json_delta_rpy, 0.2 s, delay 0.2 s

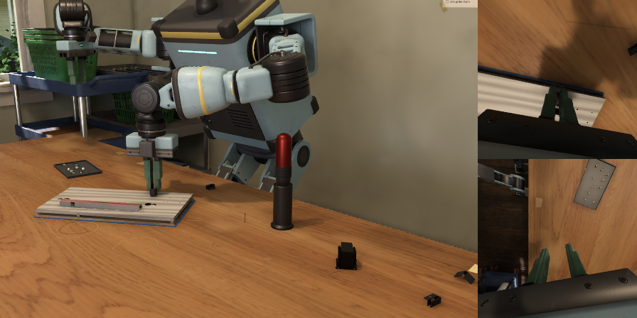R 401 -300 234, 0 1 -100, 94 34 0, 30. L 510 222 36, 2 0 -100, -56 83 -1, 8. Base. Camera 1190 1173 409, -69 -68 -26, -70 71 0

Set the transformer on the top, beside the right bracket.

{"left": {"position": {"x": 0.3, "y": 0.2, "z": 12.1}, "grip": 0.12}}
